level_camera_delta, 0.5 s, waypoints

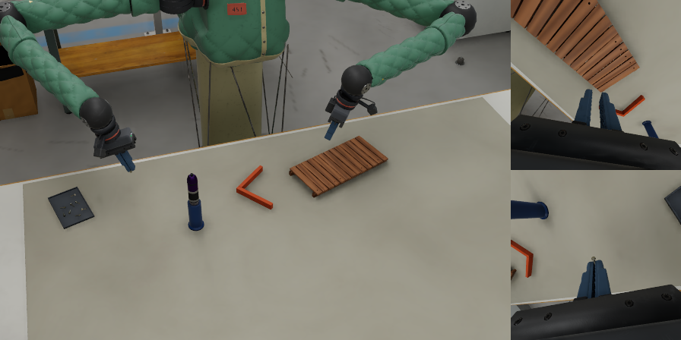R -368 1229 1348, 33 94 -2, -94 33 -8, 2. L 238 1197 1468, -29 96 0, -33 -10 -94, 14. Base. Camera 1357, 0 68 74, 100 -1 0

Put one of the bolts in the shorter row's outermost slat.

R630490520469433483498 L390480460514469519500 B500499500
